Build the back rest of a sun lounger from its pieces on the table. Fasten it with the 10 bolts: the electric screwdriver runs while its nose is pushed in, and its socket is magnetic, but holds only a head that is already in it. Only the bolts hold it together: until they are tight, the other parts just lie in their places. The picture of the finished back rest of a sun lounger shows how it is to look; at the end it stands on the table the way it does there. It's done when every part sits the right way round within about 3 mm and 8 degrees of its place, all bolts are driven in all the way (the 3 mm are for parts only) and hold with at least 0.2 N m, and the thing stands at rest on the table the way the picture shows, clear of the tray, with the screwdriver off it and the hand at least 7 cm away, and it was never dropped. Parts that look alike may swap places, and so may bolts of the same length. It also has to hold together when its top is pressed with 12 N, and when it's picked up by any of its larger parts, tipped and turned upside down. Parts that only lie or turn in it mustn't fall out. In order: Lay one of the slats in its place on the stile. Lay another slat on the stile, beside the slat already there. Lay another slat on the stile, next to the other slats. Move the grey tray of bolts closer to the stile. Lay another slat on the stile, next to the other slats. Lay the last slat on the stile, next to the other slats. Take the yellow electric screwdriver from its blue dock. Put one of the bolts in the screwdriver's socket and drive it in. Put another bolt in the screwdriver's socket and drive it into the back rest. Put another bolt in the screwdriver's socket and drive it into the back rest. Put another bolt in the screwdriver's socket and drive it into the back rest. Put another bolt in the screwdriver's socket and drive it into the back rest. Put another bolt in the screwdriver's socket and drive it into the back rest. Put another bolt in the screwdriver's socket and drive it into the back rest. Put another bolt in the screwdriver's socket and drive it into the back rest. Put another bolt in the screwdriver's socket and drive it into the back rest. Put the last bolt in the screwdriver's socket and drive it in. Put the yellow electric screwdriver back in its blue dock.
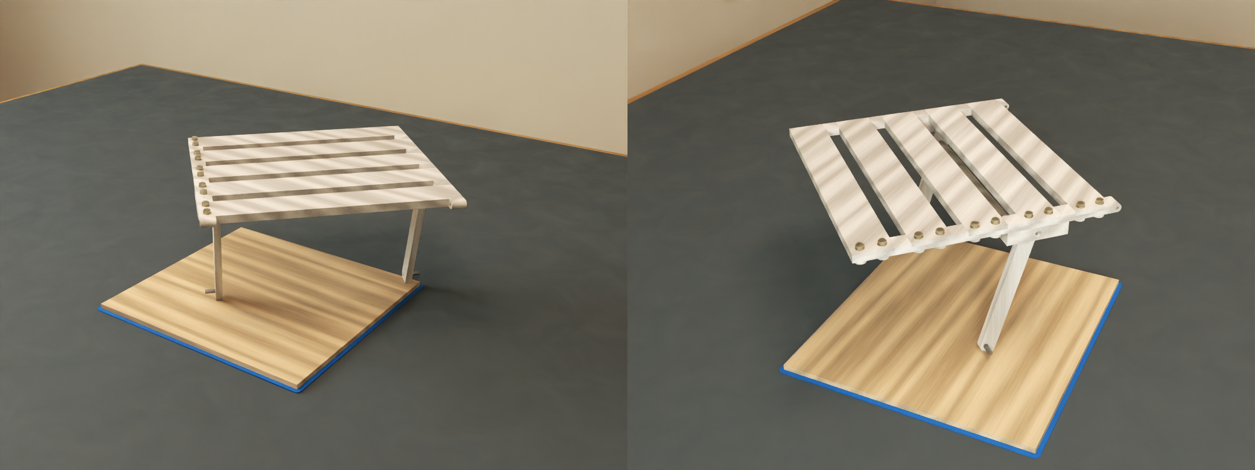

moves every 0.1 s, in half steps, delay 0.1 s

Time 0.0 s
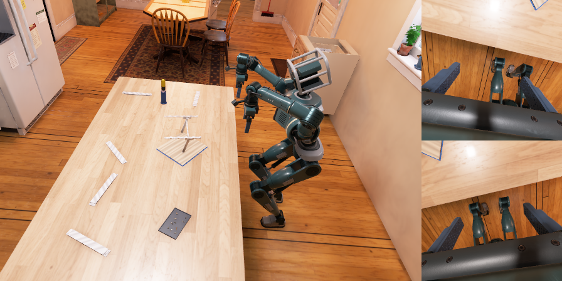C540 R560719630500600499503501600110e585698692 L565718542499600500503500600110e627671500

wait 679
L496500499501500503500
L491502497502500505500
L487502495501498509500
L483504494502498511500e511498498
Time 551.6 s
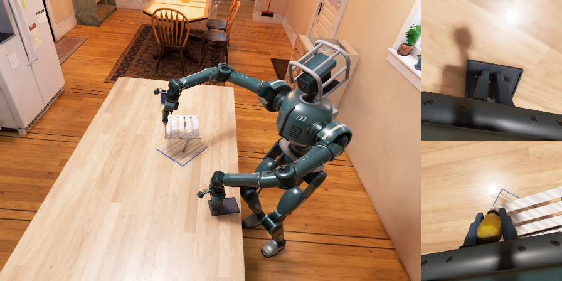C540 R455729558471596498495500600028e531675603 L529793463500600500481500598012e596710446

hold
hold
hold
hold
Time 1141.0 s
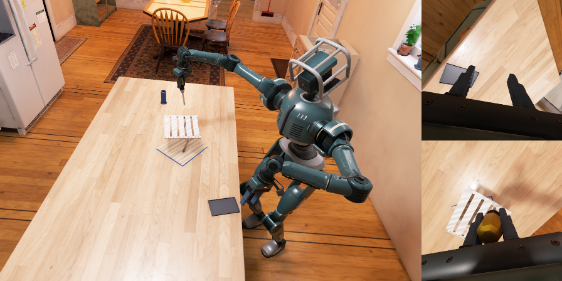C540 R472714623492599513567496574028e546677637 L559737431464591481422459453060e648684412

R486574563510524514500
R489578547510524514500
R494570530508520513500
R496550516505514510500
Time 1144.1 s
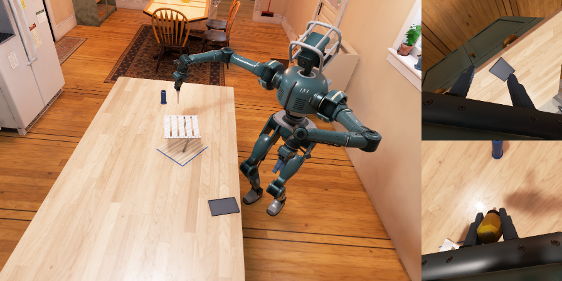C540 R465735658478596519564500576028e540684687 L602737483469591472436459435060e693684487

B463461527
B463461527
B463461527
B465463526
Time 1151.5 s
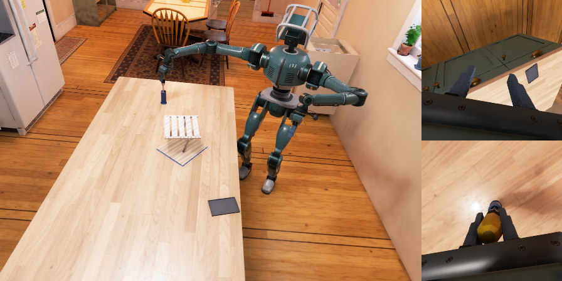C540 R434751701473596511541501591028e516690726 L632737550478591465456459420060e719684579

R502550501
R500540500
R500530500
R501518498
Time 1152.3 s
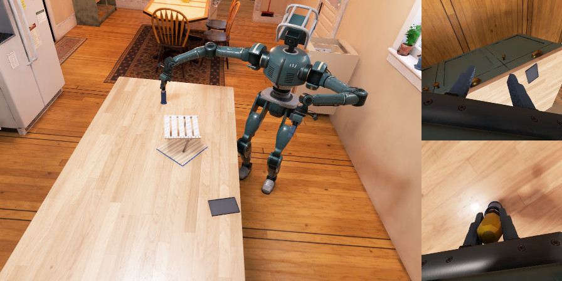C540 R434763701473596511541501591028e516694723 L632737550478591465456459420060e719684579

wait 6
R500502500500500500527
hold
hold
hold
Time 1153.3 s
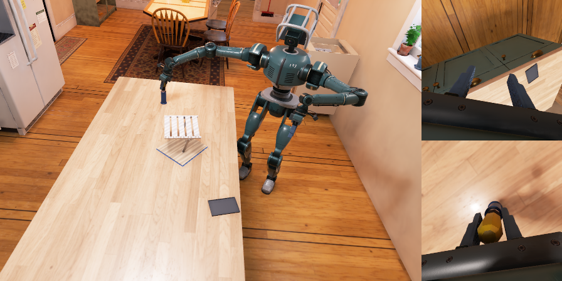C540 R434763701473596511541501591044e516694723 L632737550478591465456459420060e719684579

hold
hold
R500496500
R503486499
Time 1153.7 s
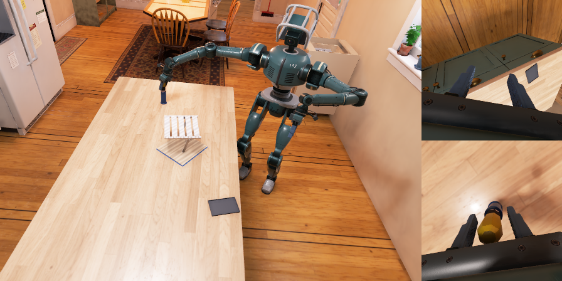C540 R434763701473596511541501591055e516694723 L632737550478591465456459420060e719684579

R503470499
R505450498
R510434497
R510422495e505470517
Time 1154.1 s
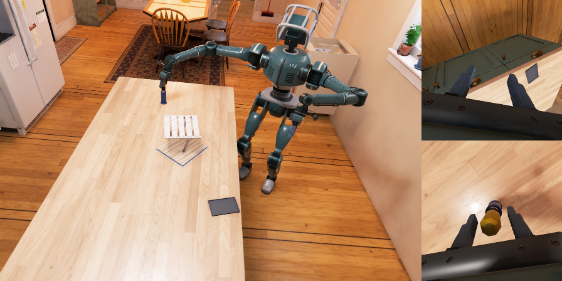C540 R435756700473596511541501591055e516692726 L632737550478591465456459420060e719684579

R510418495
R510420495
R512426496501502498500
R508442495
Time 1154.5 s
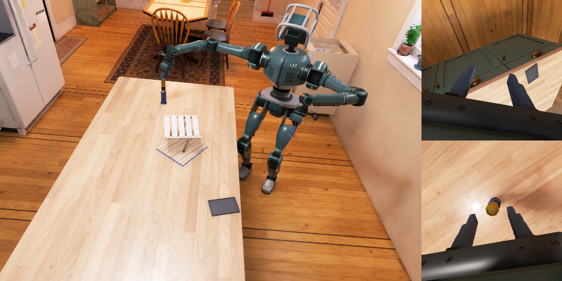C540 R437739700473596511541501591055e517686729 L632737550478591465456459420060e719683579

R506462496
R503482499
hold
hold
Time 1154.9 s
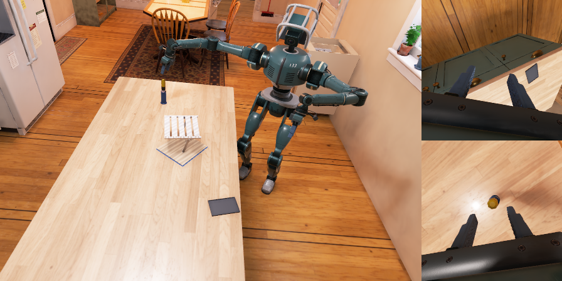C540 R439730699474596511542501591055e517684729 L632737550478591465456459420060e719683579

hold
hold
hold
hold
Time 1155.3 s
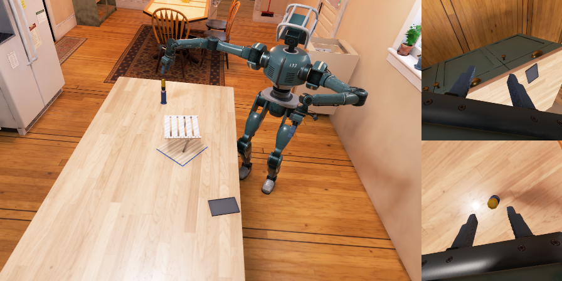C540 R438730699474596512542501591055e517684729 L632737550478591465456459420060e719683579

hold
hold
hold
hold
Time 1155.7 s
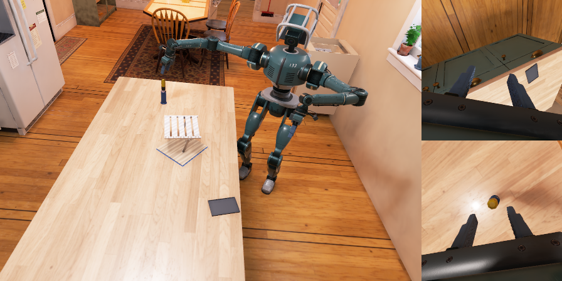C540 R438730699474596512542501591055e517684729 L632737550478591465456459420060e719683579

done
